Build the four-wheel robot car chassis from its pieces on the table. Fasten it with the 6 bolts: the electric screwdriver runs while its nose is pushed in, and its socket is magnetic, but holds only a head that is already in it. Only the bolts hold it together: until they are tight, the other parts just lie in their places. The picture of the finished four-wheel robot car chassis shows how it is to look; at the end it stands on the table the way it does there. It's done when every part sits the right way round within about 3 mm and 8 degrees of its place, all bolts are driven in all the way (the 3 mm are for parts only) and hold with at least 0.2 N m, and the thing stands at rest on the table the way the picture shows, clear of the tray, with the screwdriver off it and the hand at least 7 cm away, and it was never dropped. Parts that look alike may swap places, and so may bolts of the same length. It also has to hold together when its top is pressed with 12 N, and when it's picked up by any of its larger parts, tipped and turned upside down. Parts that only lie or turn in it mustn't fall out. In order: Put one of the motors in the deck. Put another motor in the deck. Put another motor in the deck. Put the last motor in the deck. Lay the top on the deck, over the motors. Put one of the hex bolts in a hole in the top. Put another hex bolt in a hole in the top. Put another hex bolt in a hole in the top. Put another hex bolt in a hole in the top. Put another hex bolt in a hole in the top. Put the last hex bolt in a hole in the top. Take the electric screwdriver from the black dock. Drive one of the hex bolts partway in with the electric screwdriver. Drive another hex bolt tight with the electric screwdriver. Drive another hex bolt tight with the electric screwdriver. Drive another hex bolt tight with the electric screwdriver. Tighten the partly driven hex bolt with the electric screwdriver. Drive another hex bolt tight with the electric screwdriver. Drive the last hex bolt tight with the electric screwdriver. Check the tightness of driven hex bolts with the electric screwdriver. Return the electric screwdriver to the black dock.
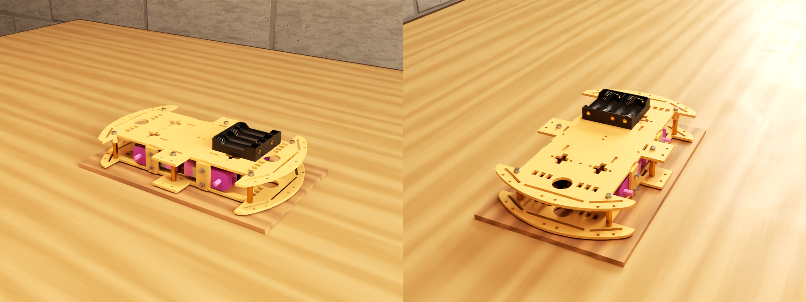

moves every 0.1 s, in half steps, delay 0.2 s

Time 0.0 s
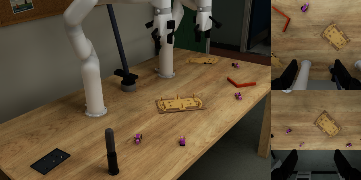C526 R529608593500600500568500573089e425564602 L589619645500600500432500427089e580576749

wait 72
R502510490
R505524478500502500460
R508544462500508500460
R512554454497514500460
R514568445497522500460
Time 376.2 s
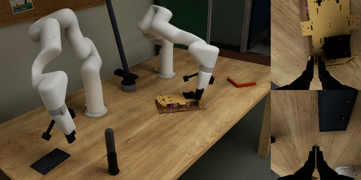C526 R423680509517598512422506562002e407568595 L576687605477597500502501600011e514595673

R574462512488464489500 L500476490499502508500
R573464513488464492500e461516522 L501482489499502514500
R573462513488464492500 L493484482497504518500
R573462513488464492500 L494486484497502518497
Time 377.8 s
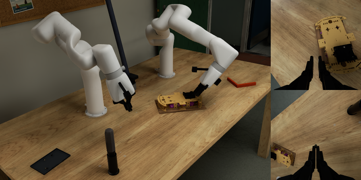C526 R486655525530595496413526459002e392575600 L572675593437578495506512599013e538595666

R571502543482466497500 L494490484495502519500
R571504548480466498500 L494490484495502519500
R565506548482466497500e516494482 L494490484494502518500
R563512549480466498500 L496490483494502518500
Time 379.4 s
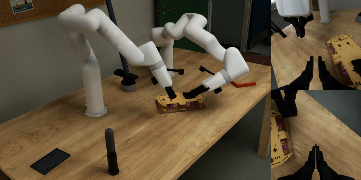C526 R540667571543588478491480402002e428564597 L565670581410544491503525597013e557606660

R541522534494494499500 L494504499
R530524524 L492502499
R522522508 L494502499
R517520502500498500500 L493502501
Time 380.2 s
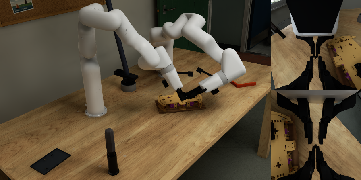C526 R552676579544587477499475403002e447565602 L562671580411544491503525597013e555606660

hold
L500500500
R500500500
hold
hold
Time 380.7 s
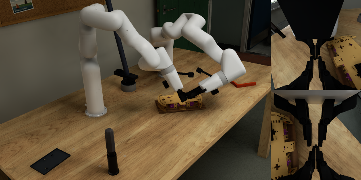C526 R552676579544587477499475403002e448565602 L562672581411544491503525597013e555606660

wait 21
L497500500
L492502496500498500500
L486504496
L486504496
L490502498
L493502498
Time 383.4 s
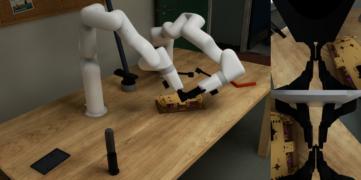C526 R552676579544587477499475403002e448565602 L561672580411544490502525597013e554605660

L494502499
L494502499
L497502500
L497502500
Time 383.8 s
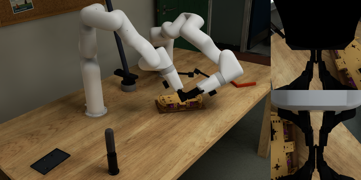C526 R552676579544587477499475403002e448565602 L559673580411544490502525597013e553605660

L497502500501500502487
hold
hold
hold
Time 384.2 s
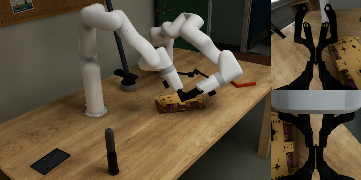C526 R552676579544587477499475403002e448565602 L558673580410543490502525597013e553605660

hold
hold
hold
hold
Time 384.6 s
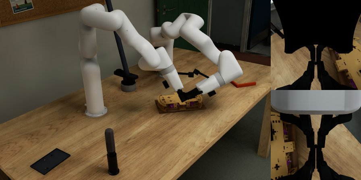C526 R552676579544587477499475403002e448565602 L558673580410543491502524597006e553605660

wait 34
R500500500500500500514
R500500500500500500504
R498496501
R491482505
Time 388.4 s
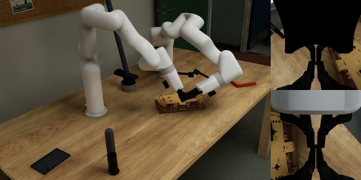C526 R552676579544587477499475403002e448565602 L558673580410543491502524597006e553605660

R481466508
R461454503
R441454491 L501498502
R423456473e381506466 L508494506499500498500
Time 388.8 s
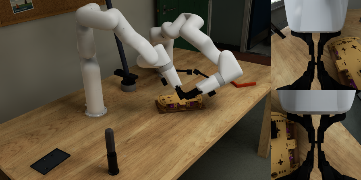C526 R550672580544587477499475403010e442564601 L558673580410543491502525597006e553605660

R410462460 L511490517497502497500
R404466452501502502500 L499492534492508491500e475476510
R400466447503504503500 L482494548489516483500
R405466454507506505500 L474496547488522479500
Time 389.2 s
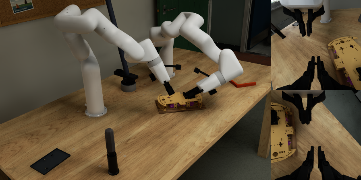C526 R533663574544587477499475403010e419565595 L560672582411545491503526597006e553604661

R401464449512510508500 L478496546487524475500
R402466453515512511500e388582499 L480498542486528473500
R402468456516514513500 L480498539486528473500
R397470453517516514500 L482498541487530475500
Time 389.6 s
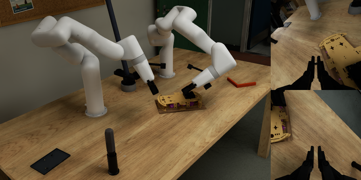C526 R510655563540590481494482402010e384582592 L555671593419559500525534591006e541594666

R399472453515514516500 L485498541488530476500e453474528
R396480448515516516500 L487500541488532476500
R394488447515518516500e474534537 L490500542489532478500
R394492447515518516500 L499500542491532476500
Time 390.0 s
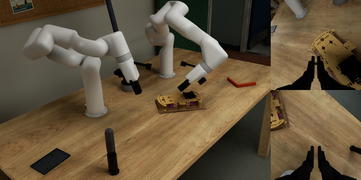C526 R489649553530595487485492402010e371595599 L551671602432572509549536579006e532588672

R396494448515518516500 L503502542492532478500
R397500450515518516500e500500531 L509506542494534479500
R399508453514518517500 L517508540494534479500
R397516450512518518500 L522506539495536481500
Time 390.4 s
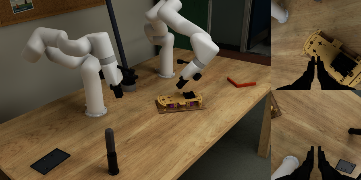C526 R468649543520598495473500404010e368599607 L552671611447583518571532563006e526583679

R396522448511518517500e511484517 L526506535498536481500e478494518
R394528447511518517500 L531508531498536481500
R398532452511518517500 L533510527498536481500
R404538452510516518500e518474493 L536510528499536483500
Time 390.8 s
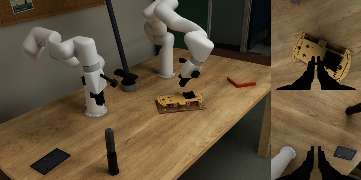C526 R446653533509600502461505408010e370597611 L558673618465590527588523541006e522581683

R401542449510518518500 L537510526502536483500
R404548452510518518500 L537510524504536483500
R402548453508518519500e520474474 L537512524504536483500e480506504
R405550454507516518500 L539514525504536483500
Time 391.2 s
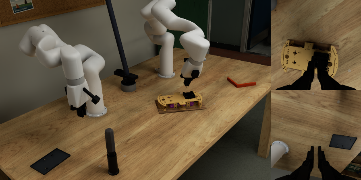C526 R428661524499600509451507413010e373593610 L564675623481592533597513520006e520580685

R408548454507516518500 L536516525506534485500
R405552454505516519500e515486452 L533522525505528488500
R409552455505514519500 L525526518504518492500
R408552457503514516500 L516528513502510496500
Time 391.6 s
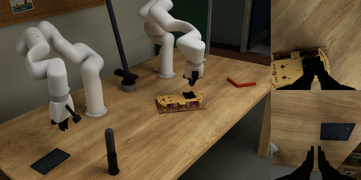C526 R406672514487598517439505421010e377587600 L573678629501592539600502493006e516581686

R417546462502510512500 L507526505
R431546469501506507500 L501522502
R456542474499502506500 L500518500500500500500
R475538482 L500514500
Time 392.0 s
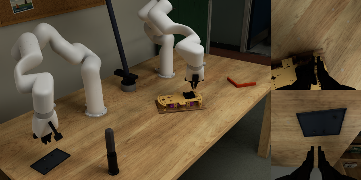C526 R390682507480596521433502426010e378588593 L575683630505592540599500489006e515583685

R488534489e487520487 L500512500
R496528495 L500506500
R499524498 L500506500
R502518499
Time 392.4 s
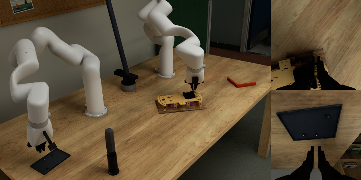C526 R385690504479595521432501427010e375593588 L575686631505591540599500489006e515584684

R502514499
R502506499
hold
hold
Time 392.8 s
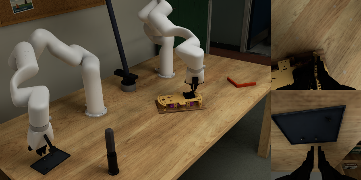C526 R385693504479595521432501426010e375594587 L575686630505592540599500489006e515584683

hold
R500500500
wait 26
L501502502
L501504502
L501504502
L501504502
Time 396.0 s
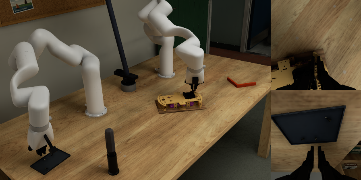C526 R385693504479595521432501426010e375594587 L575687631504592540599500489006e515584683

Le493504498
L500502503
hold
hold
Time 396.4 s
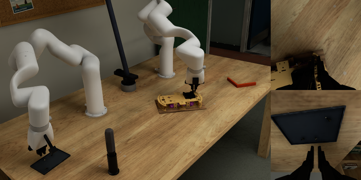C526 R385693504479595521432501426010e375594587 L575687631505591540599500489006e515584683

L500500500
L498502501
L497502500
hold
L500500497
hold
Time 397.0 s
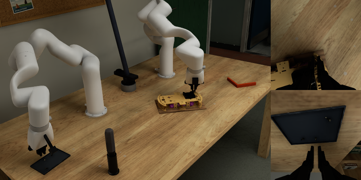C526 R385693504479595521432501426010e375594587 L575688631505592540599500489006e514584683

L503500500
hold
hold
L500502500
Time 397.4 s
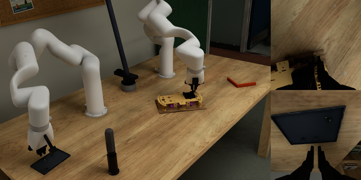C526 R385693504479595521432501426010e375594587 L575688631505592540599500489006e515585683

hold
hold
L500502500
hold
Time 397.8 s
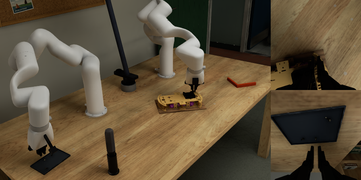C526 R385693504479595521432501426010e375594587 L575688631505592540599500489006e515585683

L500504497
hold
L499504498
L500502500
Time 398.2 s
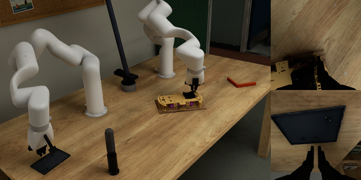C526 R385693504479595521432501426010e375594587 L575689631505591540599500489006e515585682

hold
hold
hold
hold
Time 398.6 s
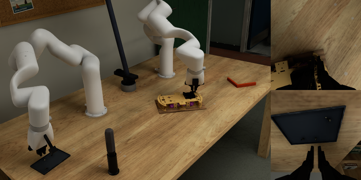C526 R385693504479595521432501426010e375594587 L575689631505592540599500489006e515585682

hold
hold
hold
hold
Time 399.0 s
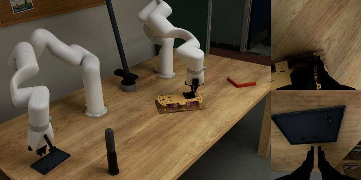C526 R385693504479595521432501426010e375594587 L575689631505592540599500489006e515585682

hold
hold
hold
hold
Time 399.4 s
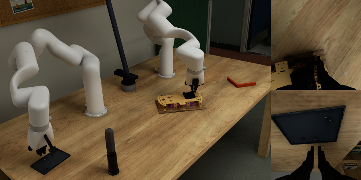C526 R385693504479595521432501426010e375594587 L575689631505592540599500489006e515585682

hold
hold
hold
hold
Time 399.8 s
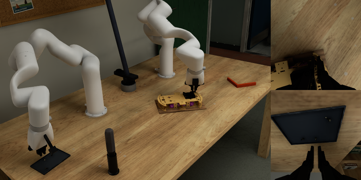C526 R385693504479595521432501426010e375594587 L575689631505592540599500489006e515585682

hold
hold
hold
hold
hold
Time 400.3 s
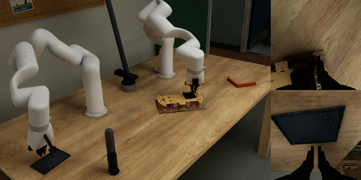C526 R385693504479595521432501426010e375594587 L575689631505592540599500489006e515585682

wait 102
R500502500
R500514500
R500524500
R501526502
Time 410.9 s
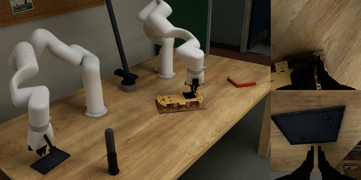C526 R385693504478596520432500426010e374594586 L575689631505592540599500489006e515585682

R500520500
R500516500
R500512500
R500508500
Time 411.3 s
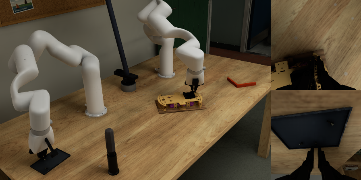C526 R385698504479595521432501426010e373596585 L575689631505592540599500489006e515585682

R498506501
R500504500
R501506502500500500490
hold
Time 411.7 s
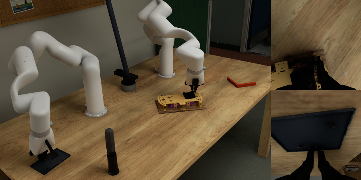C526 R385700504479596520432501426010e373597585 L575689631505592540599500489006e515585682

hold
hold
hold
R501500502
hold
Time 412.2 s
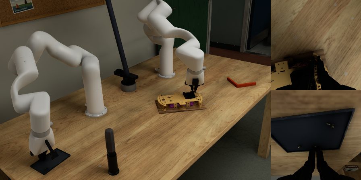C526 R385700503478596520432500427003e373597585 L575689631505592540599500489006e515585682

hold
R498504501
hold
hold
hold
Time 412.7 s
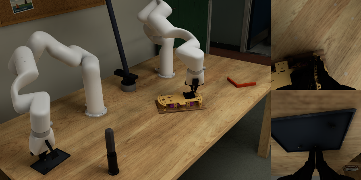C526 R385700504479596520432501426002e373597585 L575689631505592540599500489006e515585682

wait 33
L500500500500500500515
R498494501 L500500500500500500505
R498478501
R503454500
R511438504
R535438515500498497500 L500492500
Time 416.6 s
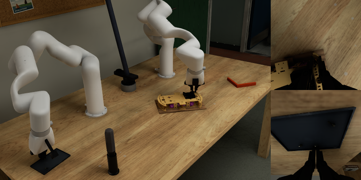C526 R385698504478595521432501426002e374596586 L575689631505592540599500489011e515585682

R561444527499498496500 L502482499
R583456538499494493500e511478535 L501470489498496501500
R591468545498492491500 L499464480498490504505
R596472548497488487500 L497466471496482508500
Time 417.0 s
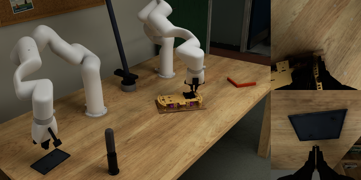C526 R392685507480596519433501426002e377589591 L576687631505592540599500489011e515584683

R598470544494486484500e490504539 L497476468496474511500
R595470544495486481500 L493486467496468514496
R599470545494486484500 L495490468496466514500
R599470545493486485500e483518527 L494494471497466513500
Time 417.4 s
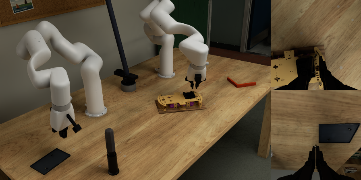C526 R414678517488598514441504420002e376588602 L575680624493593537600506503016e520584680

R596474545494484484500 L495492468499468514500
R596476545493484482500 L497492468497468515500e528516474
R603474547492484484500 L500490469498468517500
R598478547491486486500e484522500 L496492470500470516500
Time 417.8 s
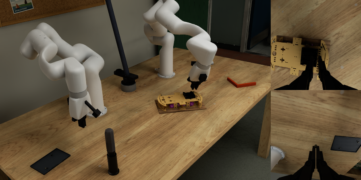C526 R435672527497600508451506413002e373592606 L574678618476592532595515527013e526586675

R602480548490484485500 L497490468503468516500
R601484547492486484500 L496492470503468516500
R605484546490484485500e496506470 L496492470504468517500
R606490545490484485500 L496490470504468517500
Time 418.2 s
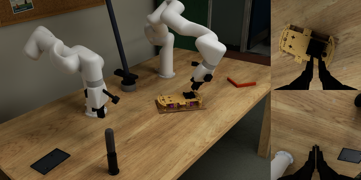C526 R456667537507600501461504408002e371595605 L573677611460588525584525547013e533589671

R608494546490484485500 L494492471505470519500
R605498549489486486500e518484452 L495492468505470519500
R602498548487486485500 L495492468508470519500
R602502548486484486500 L496490470508470519500
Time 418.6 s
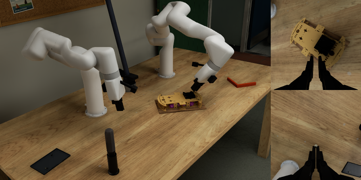C526 R478665546517598496472501404002e373592596 L572675605445581518568532565013e540592667

R603504547487484487500 L497490468508472519500
R606506550487484487500e570446456 L499490467509472521500
R606506547486486486500 L495494468511474522500
R606510547486486486500 L497490468511474522500
